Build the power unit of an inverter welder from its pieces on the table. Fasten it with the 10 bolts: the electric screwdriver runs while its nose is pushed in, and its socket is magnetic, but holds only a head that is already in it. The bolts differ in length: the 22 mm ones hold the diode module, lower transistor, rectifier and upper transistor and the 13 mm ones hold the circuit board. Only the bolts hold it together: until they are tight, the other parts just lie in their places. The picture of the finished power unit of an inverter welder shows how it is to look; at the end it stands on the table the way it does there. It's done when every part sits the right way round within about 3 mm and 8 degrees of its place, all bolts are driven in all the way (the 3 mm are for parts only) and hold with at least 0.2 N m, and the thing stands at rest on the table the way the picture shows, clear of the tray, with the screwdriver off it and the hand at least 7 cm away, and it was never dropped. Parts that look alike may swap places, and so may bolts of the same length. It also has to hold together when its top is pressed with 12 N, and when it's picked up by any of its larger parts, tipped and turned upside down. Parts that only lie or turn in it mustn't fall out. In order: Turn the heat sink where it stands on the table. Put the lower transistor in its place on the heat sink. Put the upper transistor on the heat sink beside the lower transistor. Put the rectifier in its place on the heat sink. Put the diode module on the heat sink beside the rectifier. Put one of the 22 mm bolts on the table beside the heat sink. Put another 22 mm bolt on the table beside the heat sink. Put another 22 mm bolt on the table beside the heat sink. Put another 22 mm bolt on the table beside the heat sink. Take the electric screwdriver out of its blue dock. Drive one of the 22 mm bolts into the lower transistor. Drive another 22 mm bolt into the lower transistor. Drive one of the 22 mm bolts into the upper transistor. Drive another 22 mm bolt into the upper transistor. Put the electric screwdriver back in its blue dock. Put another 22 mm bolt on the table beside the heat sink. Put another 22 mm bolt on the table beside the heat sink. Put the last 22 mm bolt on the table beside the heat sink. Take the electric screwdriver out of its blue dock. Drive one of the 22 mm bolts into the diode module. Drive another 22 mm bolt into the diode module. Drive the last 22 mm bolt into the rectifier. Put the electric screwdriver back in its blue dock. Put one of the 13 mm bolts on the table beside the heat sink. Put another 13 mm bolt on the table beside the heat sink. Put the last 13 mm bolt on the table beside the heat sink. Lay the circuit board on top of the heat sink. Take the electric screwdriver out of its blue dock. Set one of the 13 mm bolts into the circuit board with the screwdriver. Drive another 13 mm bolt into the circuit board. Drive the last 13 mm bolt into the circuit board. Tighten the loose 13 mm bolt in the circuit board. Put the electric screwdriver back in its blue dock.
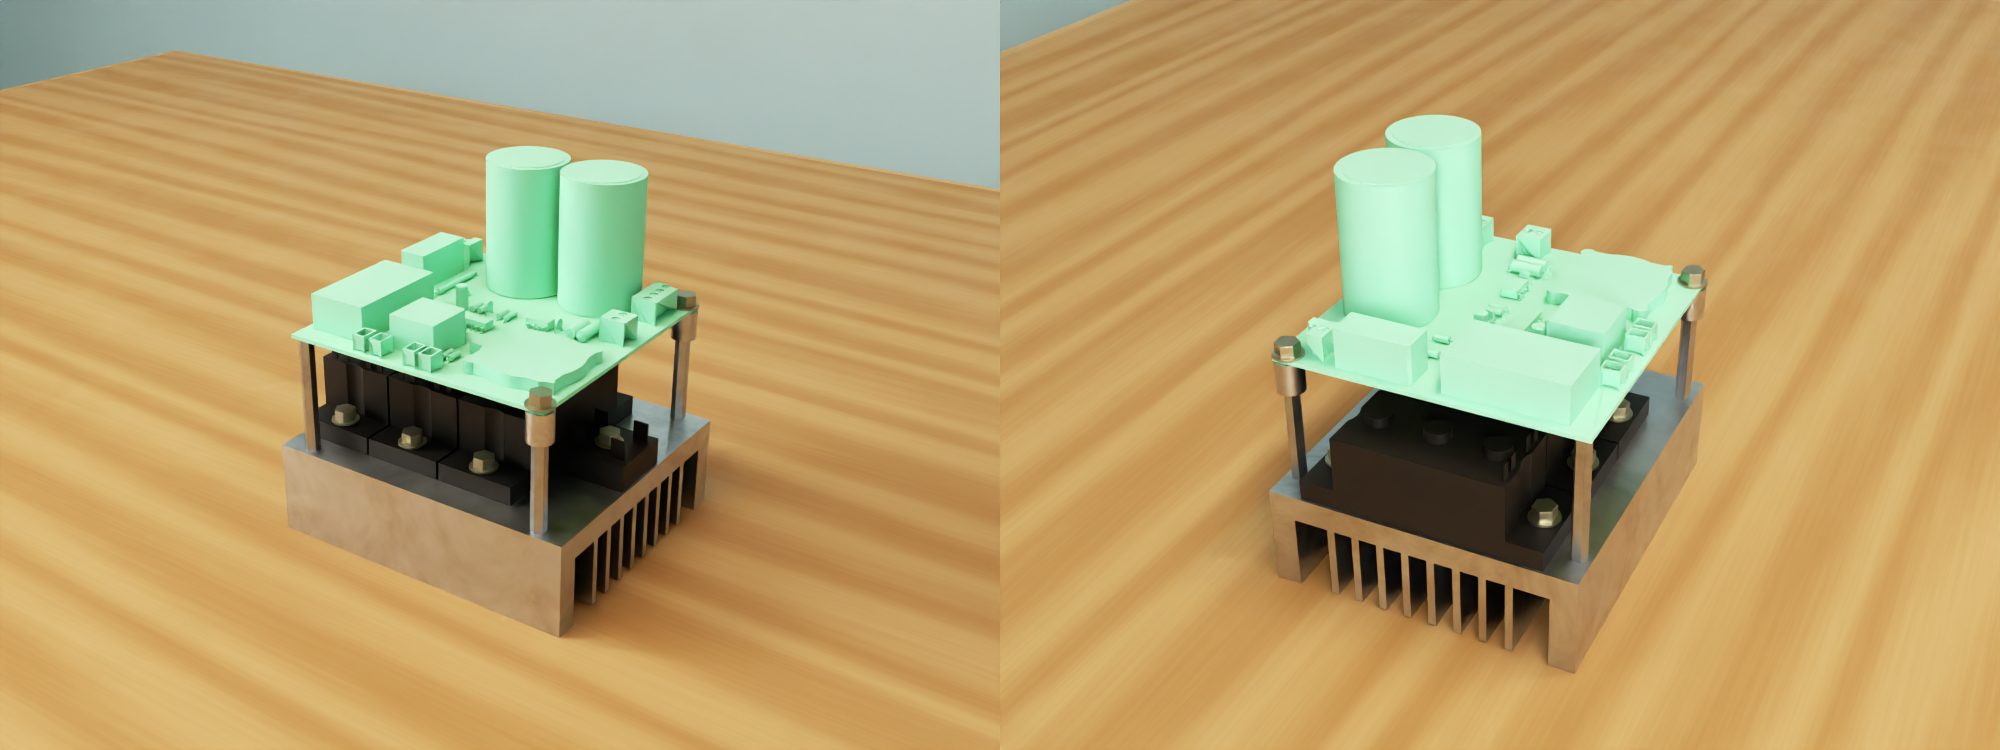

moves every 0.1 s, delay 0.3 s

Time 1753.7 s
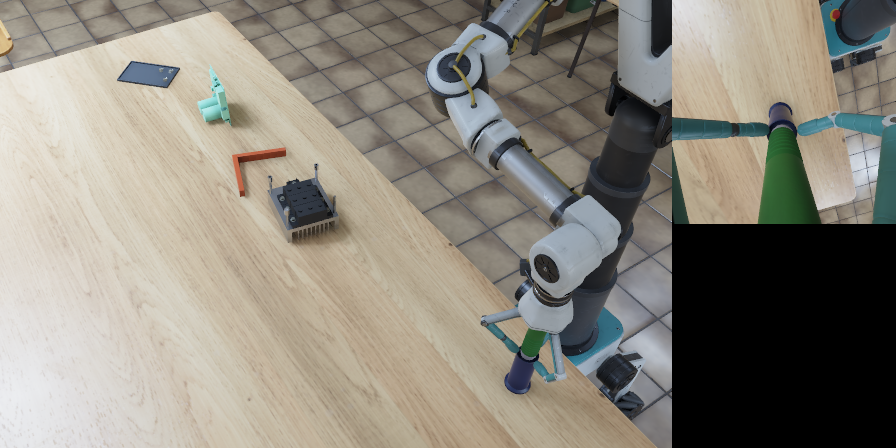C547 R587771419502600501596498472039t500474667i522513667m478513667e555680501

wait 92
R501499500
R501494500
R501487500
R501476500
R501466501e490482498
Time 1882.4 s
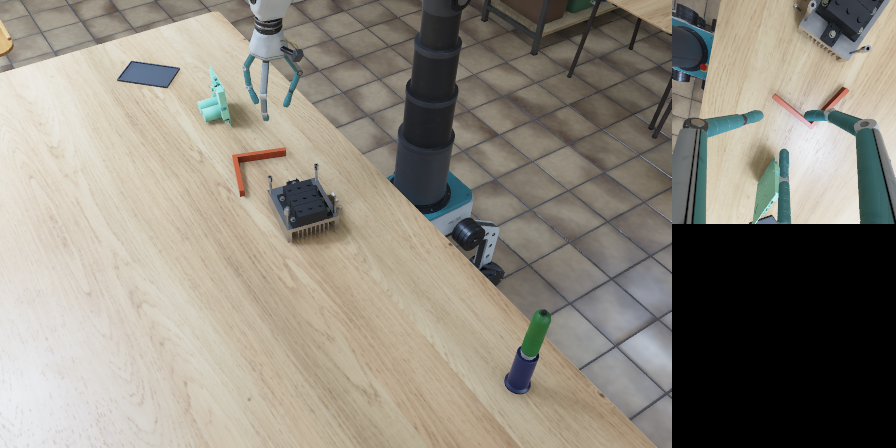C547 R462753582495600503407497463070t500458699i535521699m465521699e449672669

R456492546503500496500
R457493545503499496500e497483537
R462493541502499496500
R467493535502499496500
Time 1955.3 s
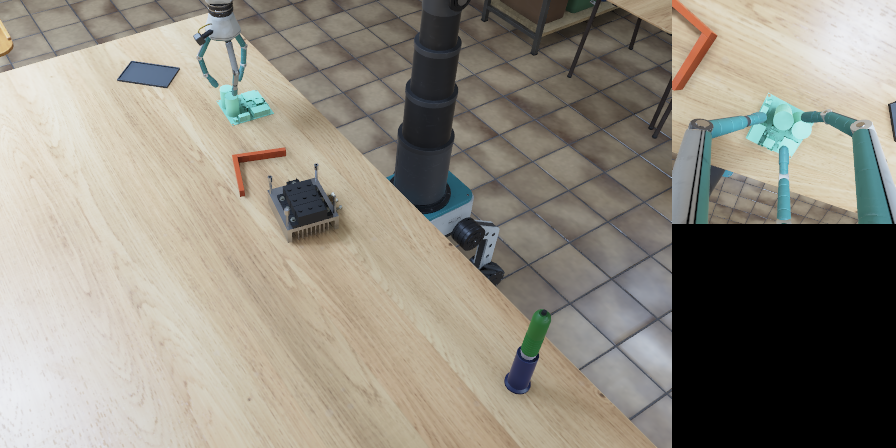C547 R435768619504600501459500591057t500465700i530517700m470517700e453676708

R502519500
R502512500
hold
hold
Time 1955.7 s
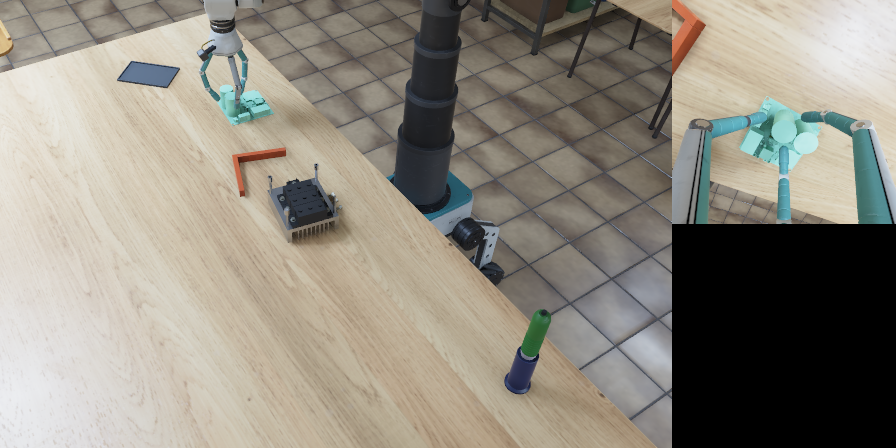C547 R435778619503600502457500590057t500465700i530517700m470517700e455680706

hold
R501499500
hold
hold
Rt500502500i498499500m502499500
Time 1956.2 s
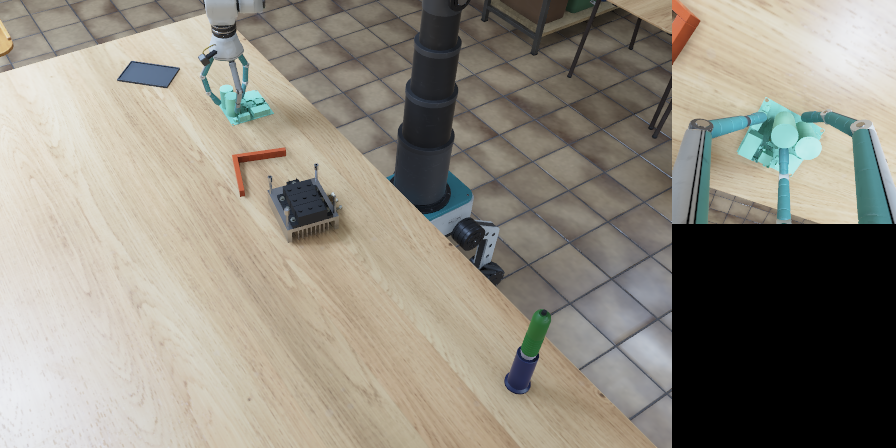C547 R435780619503600501457500590057t500465700i530517700m470517700e455681706

Rt500506500i496498500m505498500
Ri496498500m505498500
Rt500505500i496498500m504498500
Rt500507498i492495498m508495498
Rt500514496i482490495m518489495
Rt500499500i500500501m499500500
Rt500494502i505503502
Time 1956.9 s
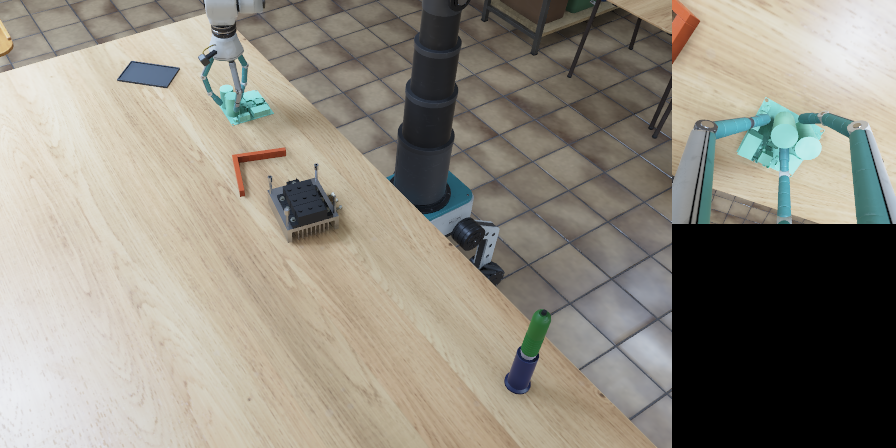C547 R435780619503600501457500590045t500471700i526515700m475515700e455681706

Rt500493502i506503502m494504502
Rt500498501i503502500m497502501
Ri501500500m499500500
Rt500501500i499500500m501500500
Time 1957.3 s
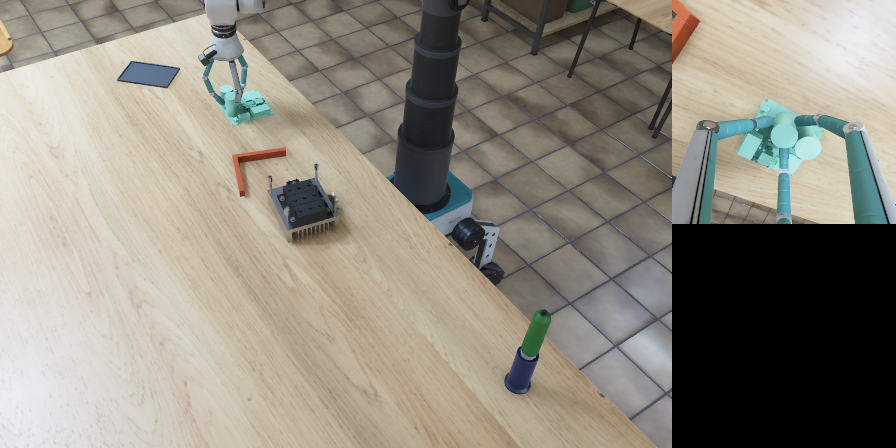C547 R435780619503600501457500590038t500474699i522513699m478512699e455681706

hold
Rt500502500m501500500
Rt500506498i494496498m506496498
Rt500508498i491495497m509494497
Rt500508498i490494497m510494497
Rt500506499i492495498m508495498
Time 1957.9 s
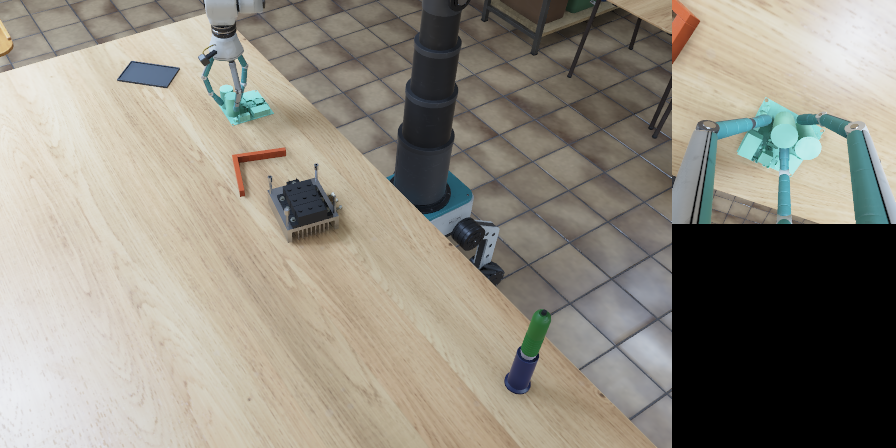C547 R435780619503600501457500590041t500474700i523514700m477514700e455681706

Rt500506499i491495498m509495498
hold
hold
hold
hold
hold
hold
hold
hold
hold
Rt500509497i487493496m513493496
Rt500514495i481490493m519490493
hold
Rt500513496i481489493m519489493
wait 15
Ri481490493
Rm519490493
hold
hold
hold
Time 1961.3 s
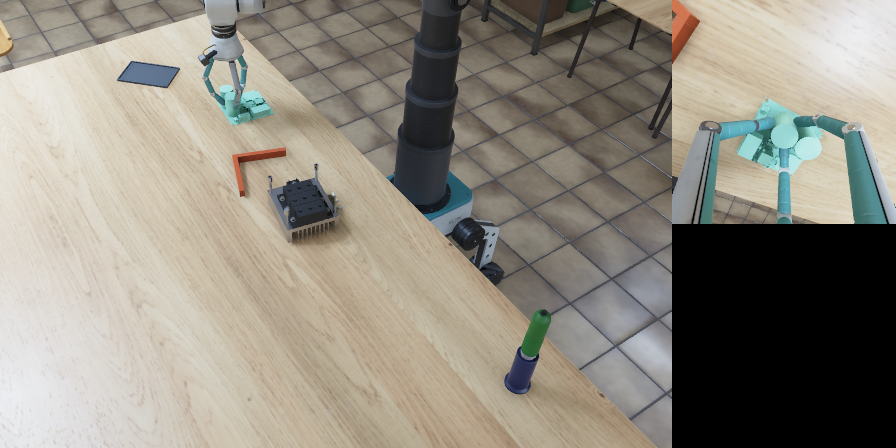C547 R435780619503600502457500590029t500480698i518511698m482511698e455681705

hold
hold
hold
hold
hold
hold
Rm520490493
hold
Rt500512497
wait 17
Ri480490493
hold
hold
hold
R501497500
R501495500
R501489500
R501483500
R499476501
R495470504
R488466511500501499500
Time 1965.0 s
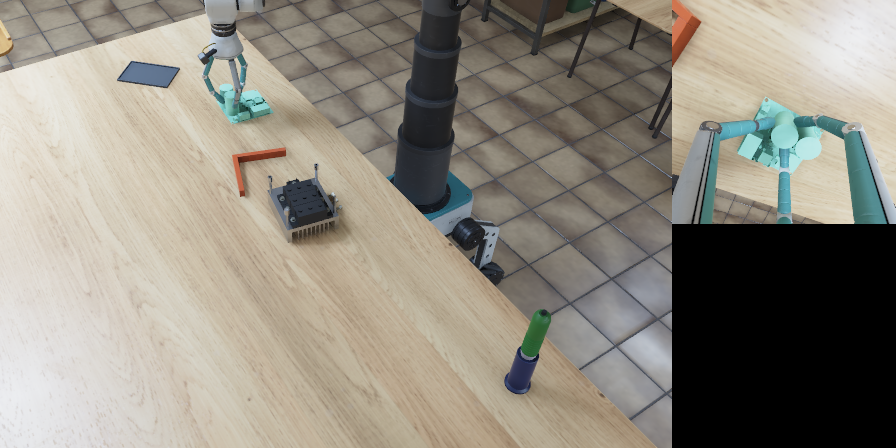C547 R435779619503600501457500590029t500480698i518511698m482511699e455680706

R480465518500502499500
R472467526500503499500
R465469533500503500500e498476524
R461472537501503500500
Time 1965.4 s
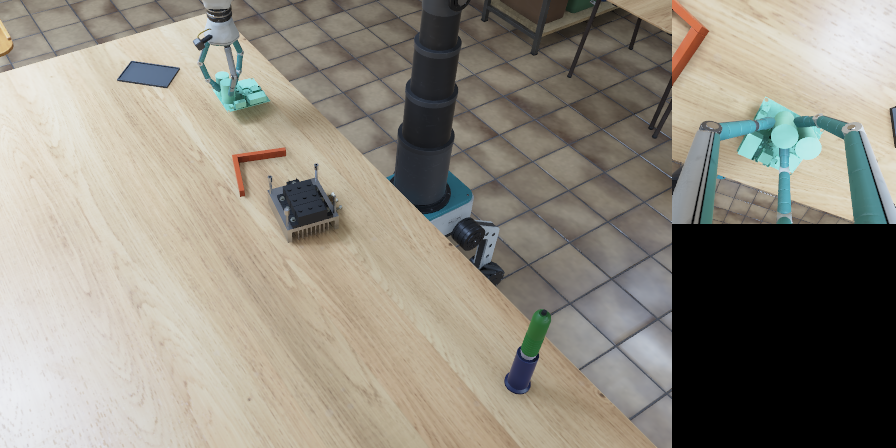C547 R433770621503600501458500591029t500480698i518511698m482511699e454677709

R458472539501503500500
R459473539501503500500
R460475538500503500500
R465478533500503500500
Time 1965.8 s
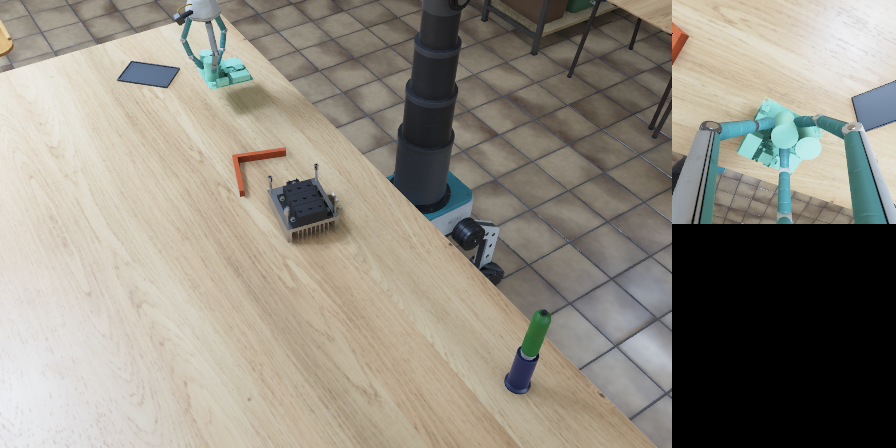C547 R421760632504600501461500592029t500480698i518511698m482511699e453669716

R472483527
R481487518501502501500e500490507
R489491511
R495494506
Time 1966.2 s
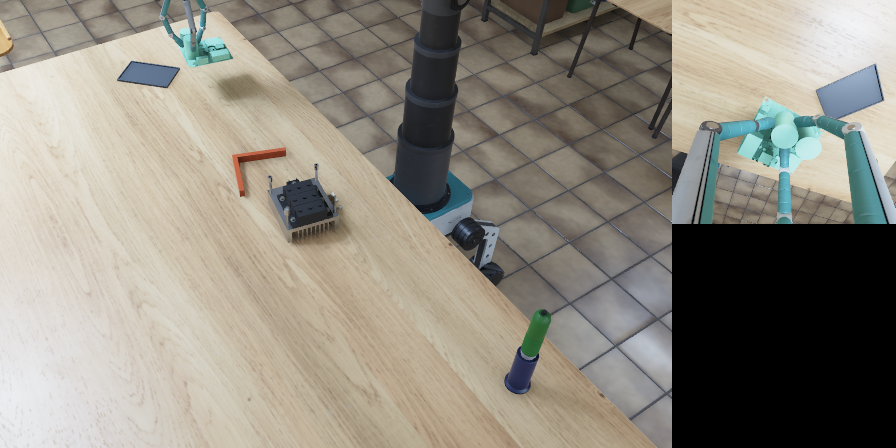C547 R408753645504600501464501593029t500480698i518511698m482511699e454663723

R499496503
R500497501500500500500
hold
hold
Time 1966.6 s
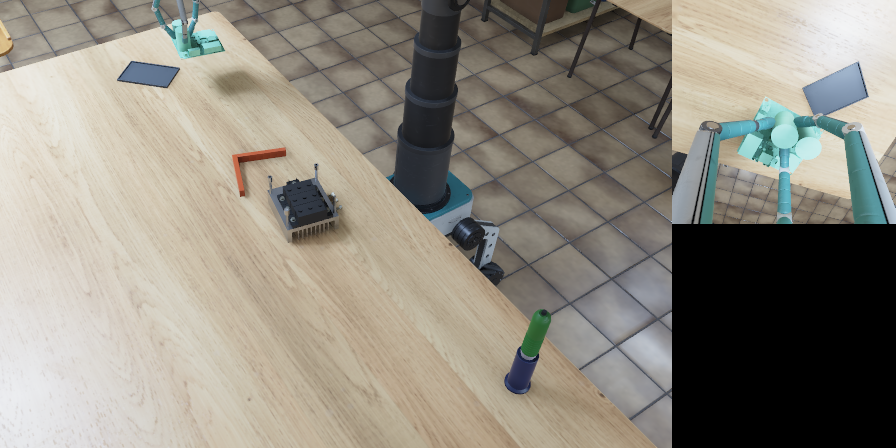C547 R403750649503600501465500594029t500480698i518511698m482511699e454661724

hold
B500501500
B500506500
B500513500
B500521500
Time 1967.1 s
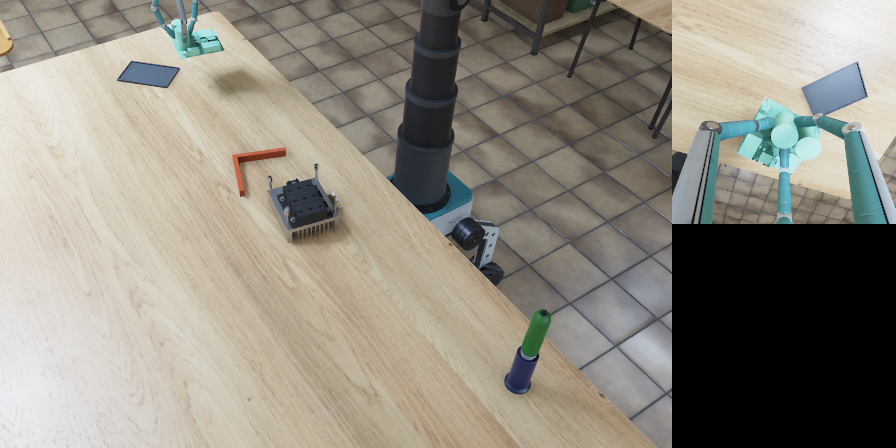C547 R403750649504600501465500594029t500480698i518511698m482511699e454661725

B500529500
B500536500
B499542500
R503497498 B499547500
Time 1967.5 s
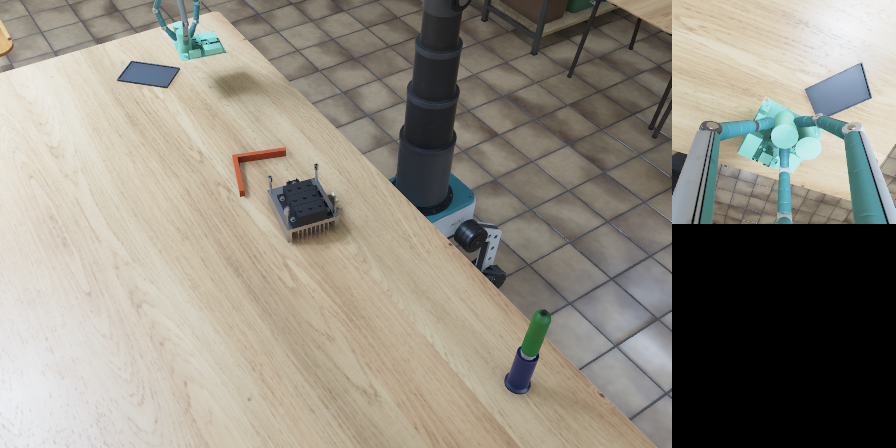C547 R405751646504600501465501594029t500480698i518511698m482511699e456661720

B500551500
B500556500
B499560499
Rm520489492 B500565499
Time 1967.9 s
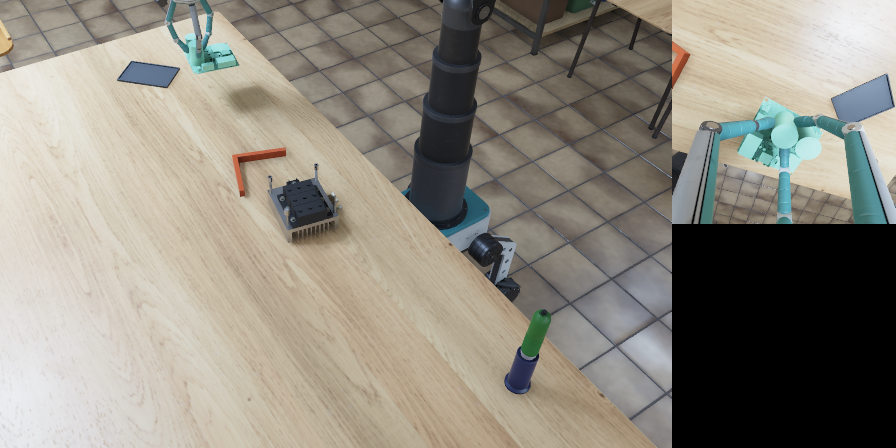C547 R416750629503600502465500594029t500480698i518511698m482511699e466661705

B500569500
B499571500
B499572500
B500572500
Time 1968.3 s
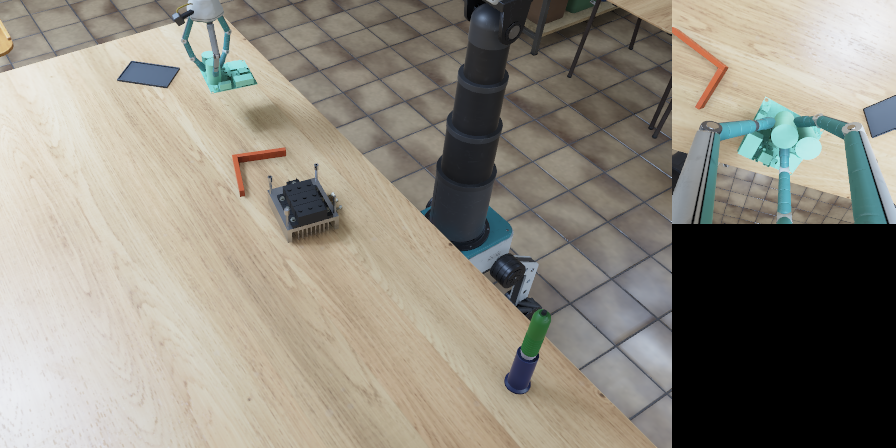C547 R429750609504600501465500594029t500480698i518511698m482511698e481661684

B500572500
B499570500
B499568500
B500565500
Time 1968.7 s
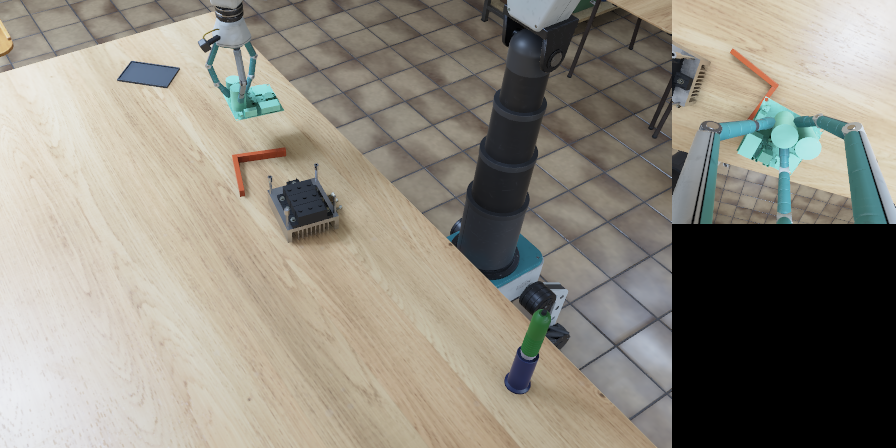C547 R448750581503600502465500594029t500480698i518511698m482511698e498661657

B500563500
B499560500
B499556500
B500550500
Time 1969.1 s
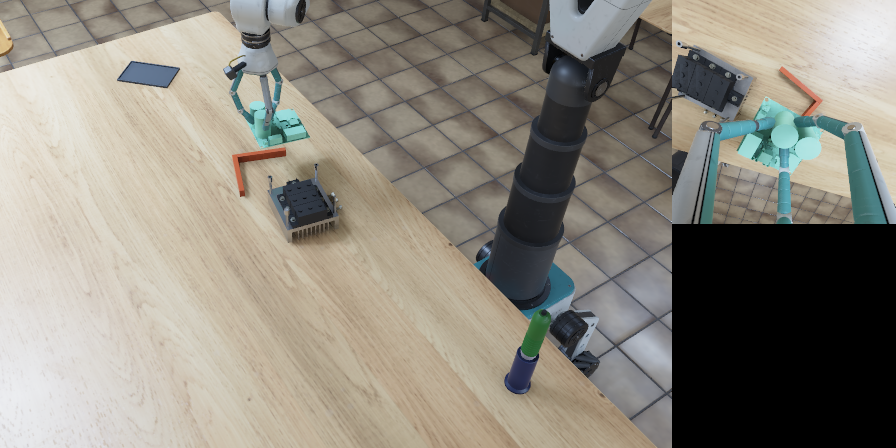C547 R463750557504600501465500594029t500480698i518511698m482511698e514661633

B500543500
B500536500
Rm521490492 B500529499
B500523499
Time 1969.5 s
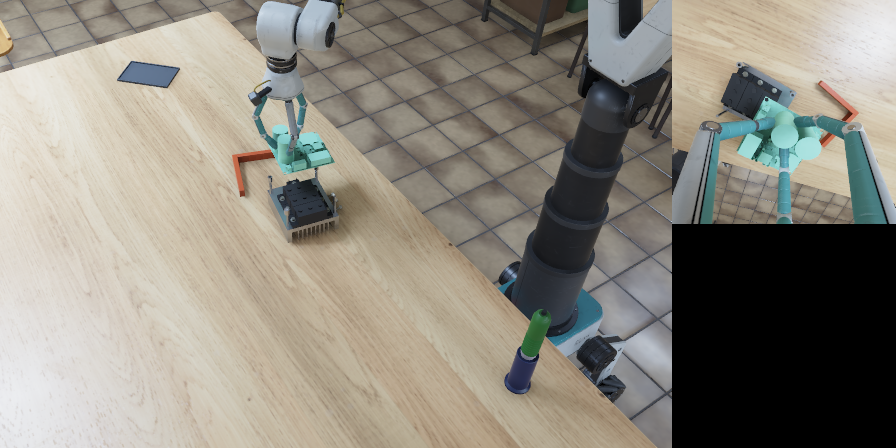C547 R477750536503600502465500594029t500480698i518511698m482511698e528661612

B500516500
B500509500
hold
hold
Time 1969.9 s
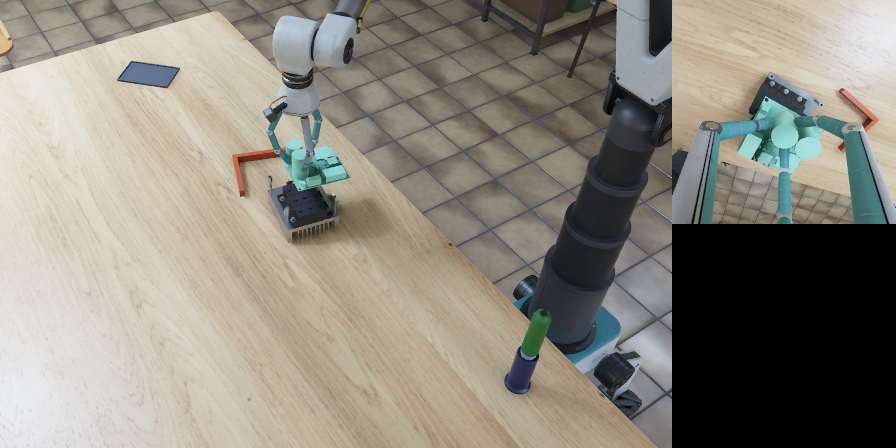C547 R484750525503600502465500594029t500480698i518511698m482511698e535660601

hold
hold
hold
hold
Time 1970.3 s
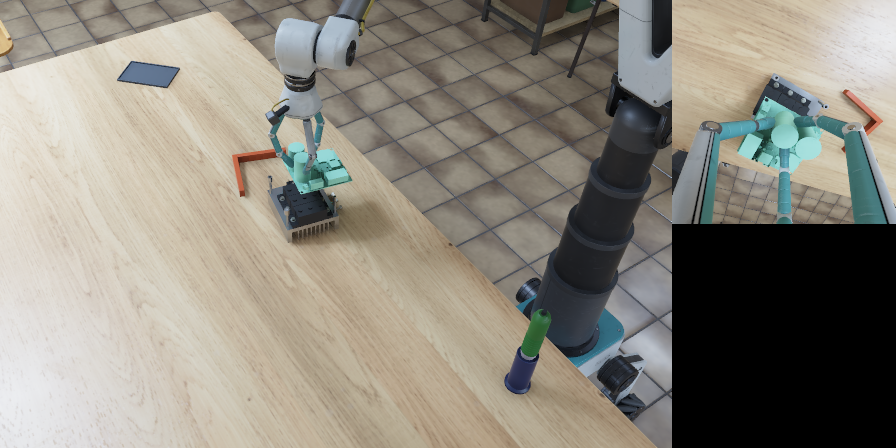C547 R485750524504600501465500594029t500480698i518511698m482511698e537661599

Rt500511497
hold
hold
hold
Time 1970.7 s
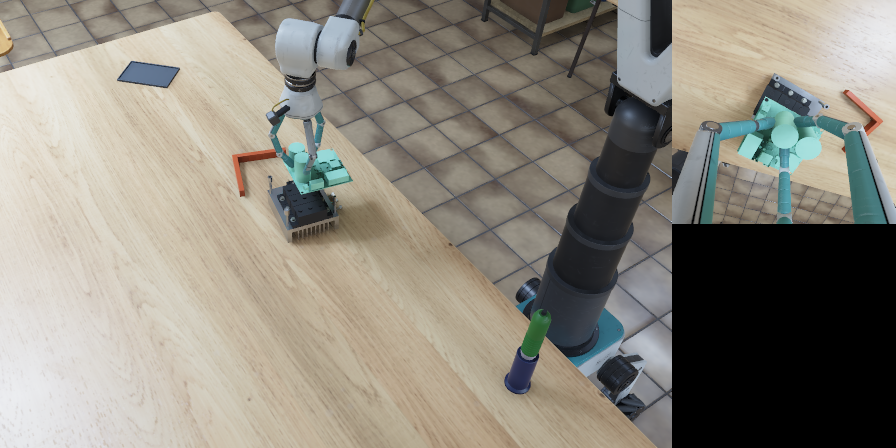C547 R485750524504600501465500594029t500480698i518511698m482511698e536661599

hold
hold
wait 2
R501499500
R500500499
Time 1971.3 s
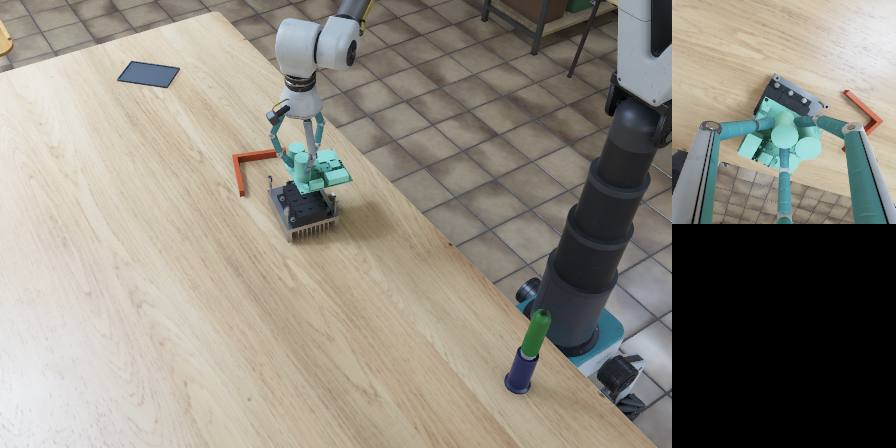C547 R485750524504600501465500594029t500480698i518511698m482511698e536661599

R498501499
R497502499m520489492
R497502499
R497501499
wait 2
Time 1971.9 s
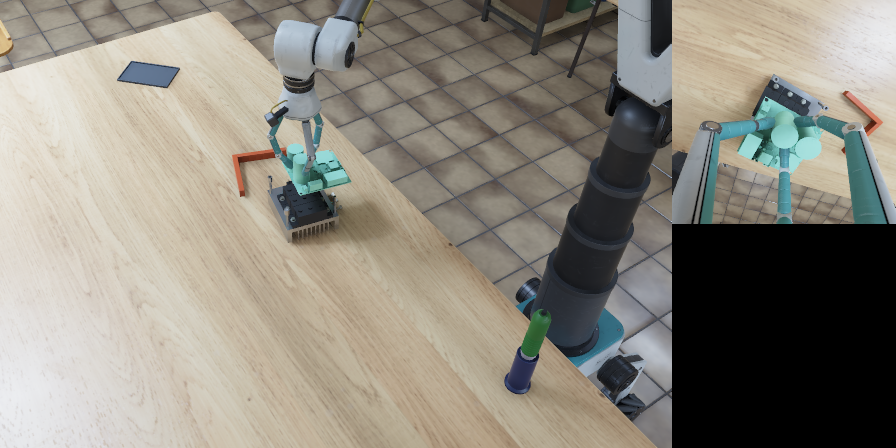C547 R484751523504600501465500594029t500480698i518511698m482511698e536661598

hold
hold
hold
hold
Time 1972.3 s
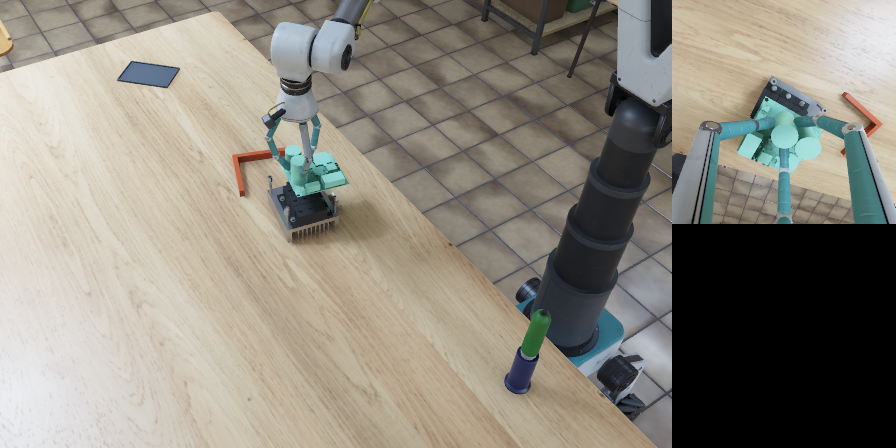C547 R483752523504600501465500594029t500480698i518511698m482511698e536661598

R502498500
Rm521490492
hold
Ri480489493
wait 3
Ri480490493
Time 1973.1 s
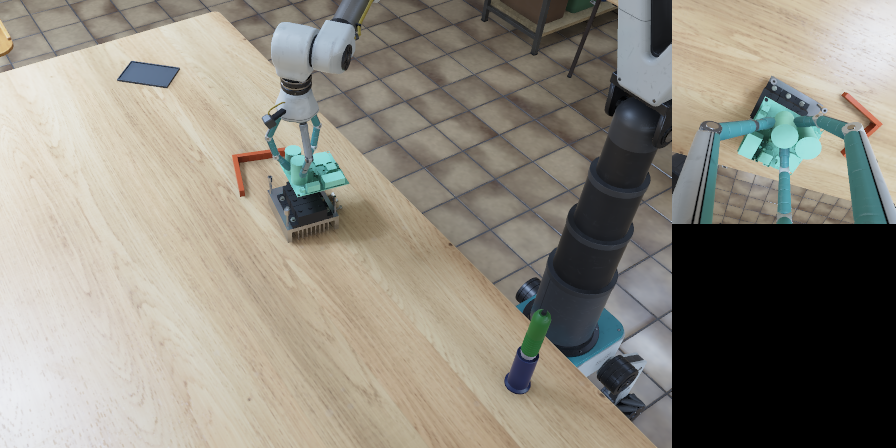C547 R483752523504600501465500594029t500480698i518511698m482511698e536661598

Rm520489492
hold
hold
hold
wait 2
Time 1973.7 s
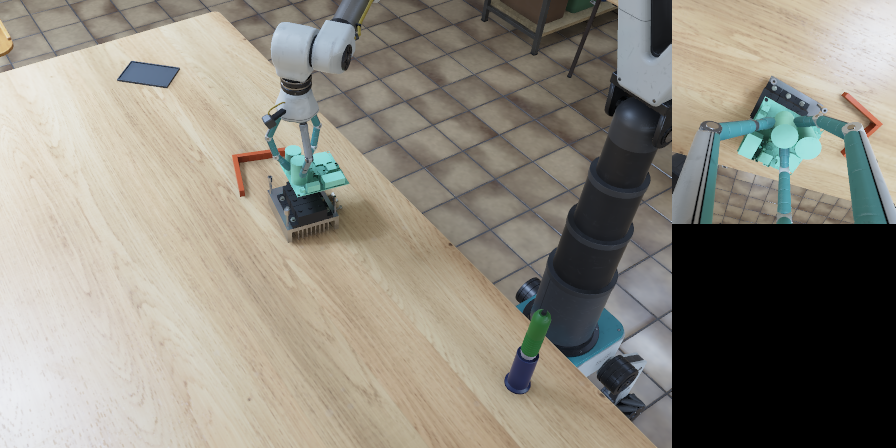C547 R483752523504600501465500594029t500480698i518511698m482511698e536661598

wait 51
Rm521489492
hold
hold
Ri479490493
hold
hold
hold
hold
Rt500511498
hold
Ri480490493
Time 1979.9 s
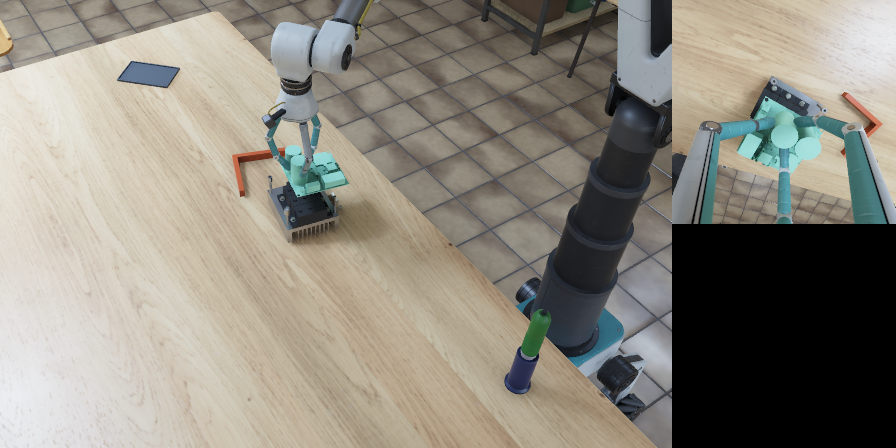C547 R483752523504600501465500594029t500480698i518511698m482511698e536661598

hold
hold
hold
Rm521490492
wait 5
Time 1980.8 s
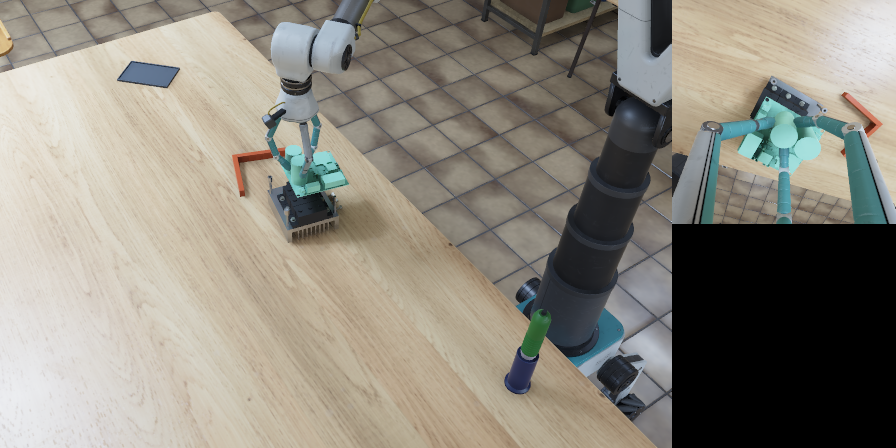C547 R483752523504600501465500594029t500479699i518511698m482511698e536661598

hold
Ri481490493
hold
Rt500512496
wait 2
R501498499
R499499498
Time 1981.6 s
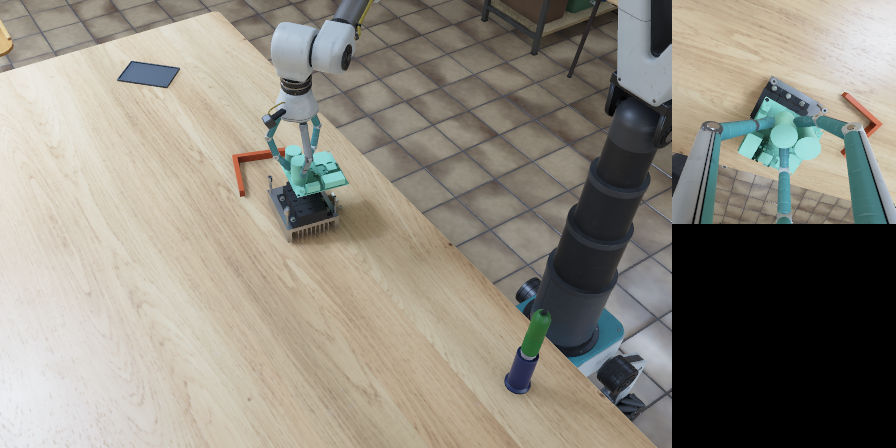C547 R483752523504600501465500594029t500479699i518511698m482511698e536661598

R497500496
R492502493501500500500
R489504491502499500500
R488506490
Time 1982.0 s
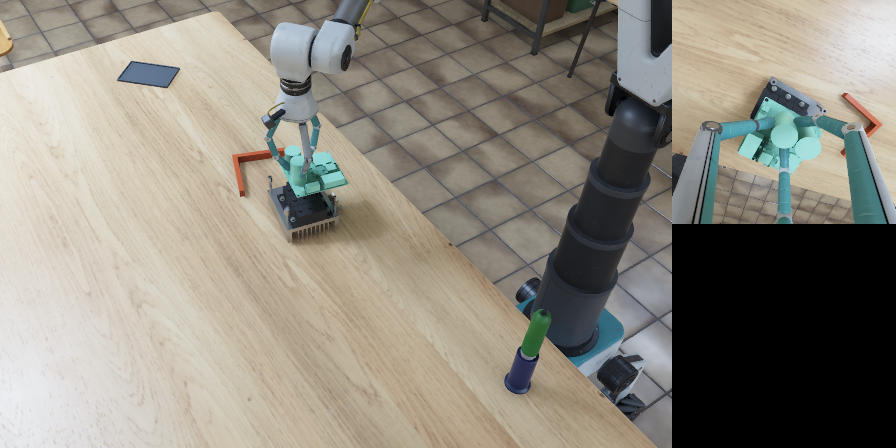C547 R483752523504600501465500594029t500480699i518511698m482511698e536662597

R488507491502500500500
R492507494
R496506496
R499504498i480490493
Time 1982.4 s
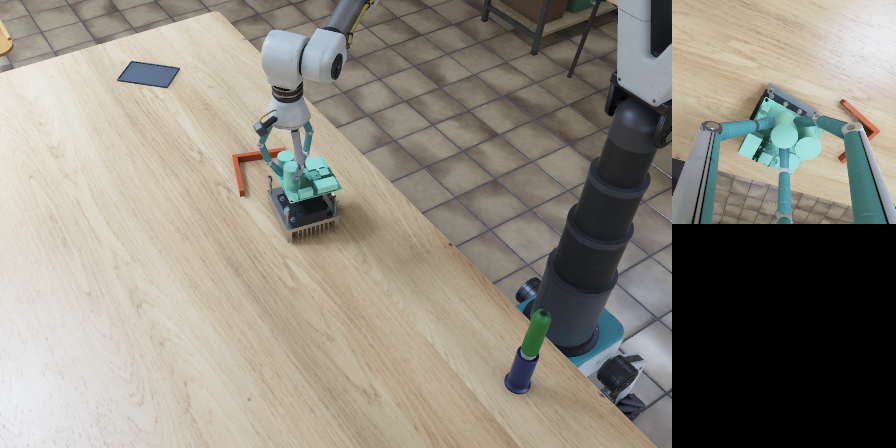C547 R479754520504600503465499594029t500480699i518511698m482511698e534663593

R501502499
R501500499
hold
hold
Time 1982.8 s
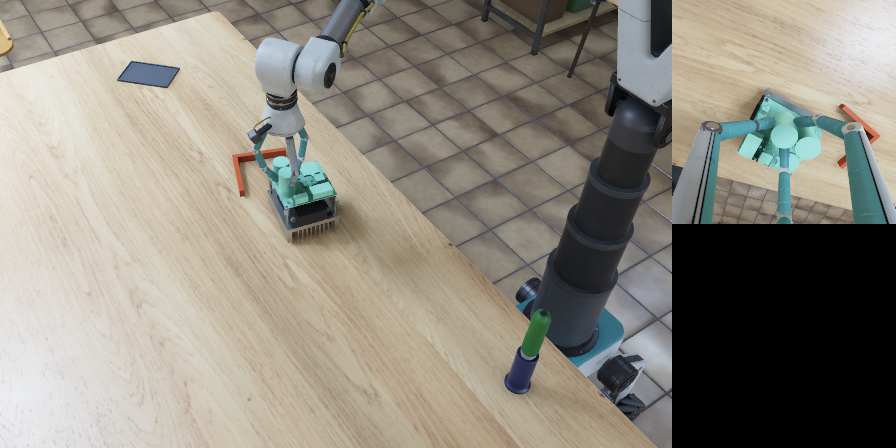C547 R477757519504600504465498594029t500480699i518511698m482511698e533665589

hold
hold
hold
hold
hold
hold
Rm521489492
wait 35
R501499500499500499500
R501500500
R501501500i480491493
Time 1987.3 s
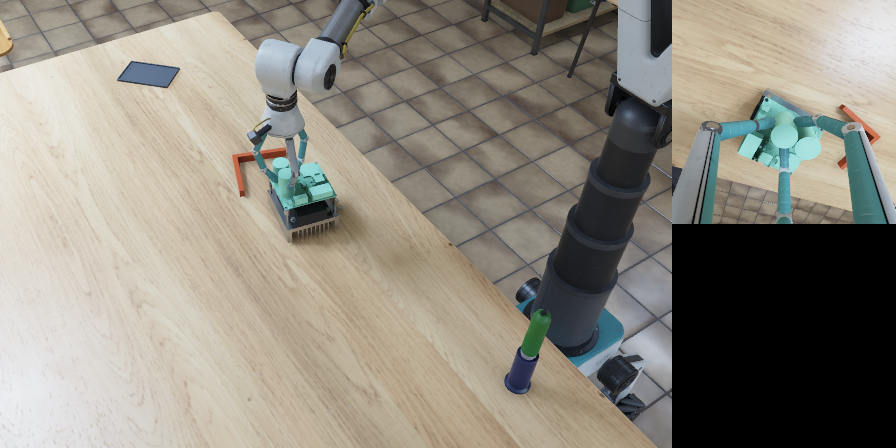C547 R477757519504600504465498594029t500479699i518511698m482511698e533665588

hold
R502500500
Ri481490493
hold
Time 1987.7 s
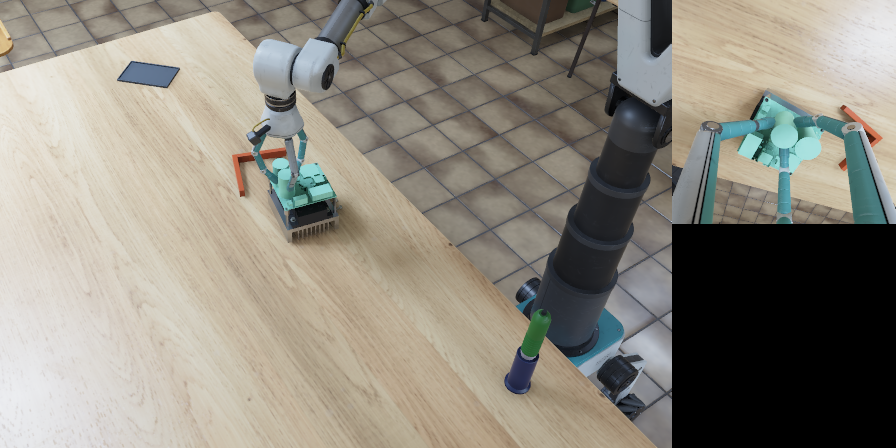C547 R477758519505600503465499594029t500480699i518511698m482511698e533665588

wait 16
Ri481489493
hold
Rm521490492
hold
Ri481490493
hold
hold
hold
hold
hold
hold
hold
hold
hold
hold
hold
hold
hold
hold
Ri481489493
hold
hold
hold
hold
hold
hold
Rt500506498i490495497m511495496
Rt500499500i500500501m500500501
Ri501500500m499500500
Rt500499500i501501500m499501500
Rt500498500i501501499m499501499
Rt500497500i502501500m498501500
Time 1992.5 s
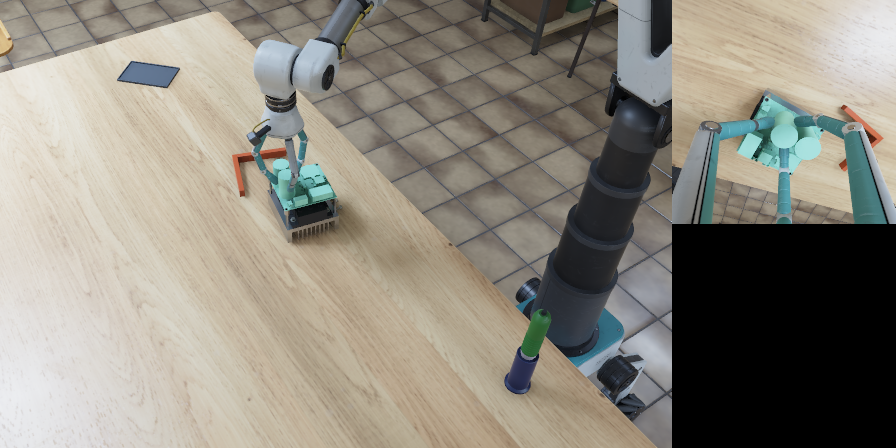C547 R477758519505600503465499594032t500478699i519512699m480511699e533666589

Rt500491500i507504500m493504500
Rt500490501i509505501m491505501
Rt500492501
hold
Ri502501500
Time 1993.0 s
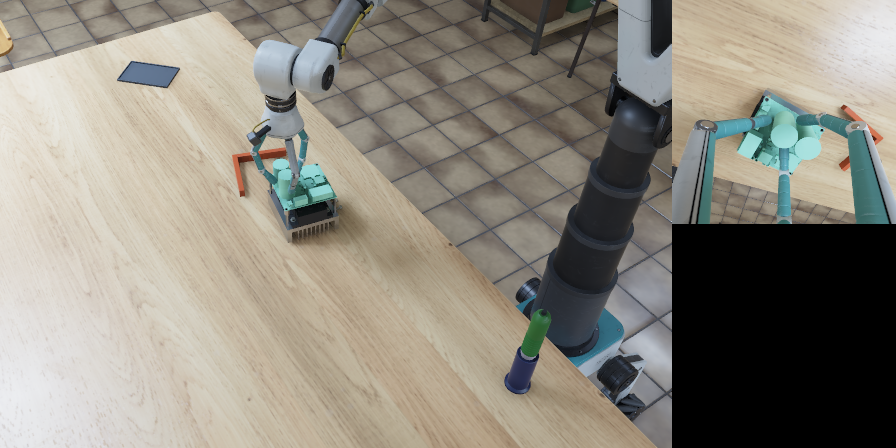C547 R477758519505600503465499594045t500470699i525515699m475515699e533666588

hold
Ri501500500m499500500
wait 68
R501496499
R502491499
R502484499
R503478499t500499500i501501500m499501500
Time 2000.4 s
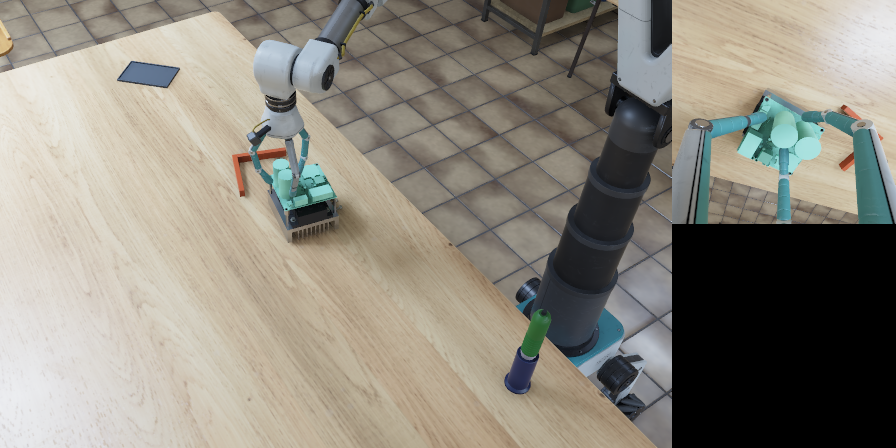C547 R477758519505600503465499594057t500465700i531518700m470517699e533666588

R505472497500499500500
R510469492500497500500t500495500i504502500m496502500
R517468485500494500500
R526471476500491500500t500496500i503502500m497502500e496491497
